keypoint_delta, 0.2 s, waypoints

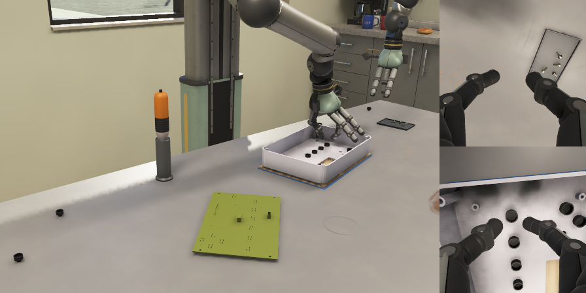R 338 462 1334, 19 98 10, 76 -8 -64, 21, tips 0 -20 145, 23 103 129, 0 19 146, -23 103 129. L 581 371 1533, 0 100 0, 53 0 85, 29, tips 0 24 145, 23 -101 131, 0 -22 147, -23 -103 129. Base. Camera 514, 0 35 94, 100 -1 0

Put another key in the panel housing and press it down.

R501500500501499497494501502t500500500i500500500m500500500r500500500 L499500499498499497503499505t500500500i500497497m500500500r500500500 B500500500
